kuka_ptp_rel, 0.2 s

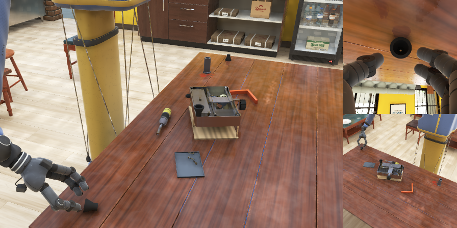R joints 5 84 -91 59 47 35 1, 353 -960 57, 65 29 -70, -41 91 0, 52, tips 0 -38 176, 15 37 178, -15 36 178. Torso joints 923. Base. Camera 874 -1565 757, -30 82 -48, 94 35 1

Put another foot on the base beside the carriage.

PTP_REL {A1 3.74, A2 -1.48, A3 -4.24, A4 -1.72, A5 1.35, A6 -0.60, A7 1.38}
GRIP(53.6)
SET_torso({t1 -1.4})
